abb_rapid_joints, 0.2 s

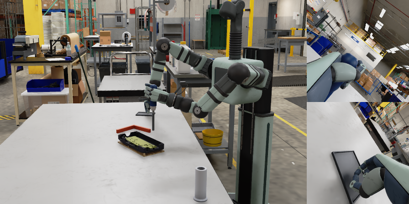R joints 125 16 -17 118 35 4 77, 338 -499 13, -1 -8 -100, -18 -98 8, 0, tips 14 32 90, 16 43 91, 5 37 54, -8 36 48. L joints 109 33 29 98 -64 28 0, 616 82 294, 31 -93 21, -91 -35 -20, 0, tips 31 -54 86, 16 -29 65, 5 -27 63, -7 -23 59. Torso joints 643. Base. Camera 1300 1561 589, -43 -88 -22, -90 44 -1
T_ROB_R: MoveAbsJ [124.9,16.1,-17.5,117.7,35.0,3.6,77.3], vmax, fine, tool0;
T_ROB_R: g_MoveTo 0.0;
T_ROB_R: Set_thumb [14.2,32.2,89.9];
T_ROB_R: Set_index [16.0,42.9,91.4];
T_ROB_R: Set_middle [5.1,37.3,54.2];
T_ROB_R: Set_ring [-8.2,35.5,48.4];
T_ROB_L: MoveAbsJ [109.3,33.2,29.3,97.7,-64.3,28.5,0.4], vmax, fine, tool0;
T_ROB_L: g_MoveTo 0.0;
T_ROB_L: Set_thumb [30.7,-53.7,85.9];
T_ROB_L: Set_index [16.3,-29.3,65.0];
T_ROB_L: Set_middle [4.7,-26.7,62.7];
T_ROB_L: Set_ring [-7.1,-23.0,59.4];
Set_torso [642.9];
Set_base [0.0,0.0,0.0];

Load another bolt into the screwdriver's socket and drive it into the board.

T_ROB_R: MoveAbsJ [125.2,16.1,-17.6,117.7,35.0,3.6,77.1], vmax, fine, tool0;
T_ROB_R: Set_thumb [15.2,40.2,86.5];
T_ROB_R: Set_index [18.0,34.4,85.9];
T_ROB_R: Set_middle [5.1,37.4,54.1];
T_ROB_R: Set_ring [-8.1,34.8,49.0];
T_ROB_L: MoveAbsJ [109.6,33.3,29.2,97.9,-64.1,28.5,0.4], vmax, fine, tool0;
T_ROB_L: Set_thumb [28.7,-63.9,79.8];
T_ROB_L: Set_index [16.8,-36.7,42.6];
T_ROB_L: Set_middle [5.0,-35.7,44.7];
T_ROB_L: Set_ring [-8.3,-37.0,40.4];
Set_base [0.0,0.1,0.0];
